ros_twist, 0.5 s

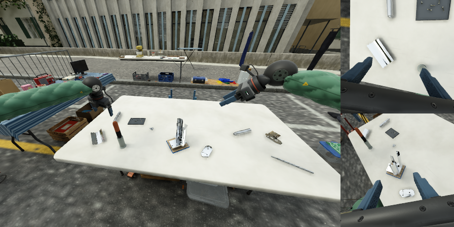R 673 -178 411, 30 64 -71, 91 -42 0, 69. L 715 546 249, 17 16 -97, -9 -98 -18, 106. Base. Camera 148 14 667, 82 12 -56, 14 -99 0

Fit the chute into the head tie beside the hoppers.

right_twist: {linear: {x: 0.000, y: 0.001, z: 0.000}, angular: {x: 0.00, y: 0.00, z: 0.00}}
right_gripper: {position: 0.069}
left_twist: {linear: {x: -0.015, y: 0.180, z: -0.125}, angular: {x: -0.17, y: -0.30, z: 1.17}}
left_gripper: {position: 0.106}
cmd_vel: {linear: {x: 0.000, y: 0.000}, angular: {z: 0.000}}
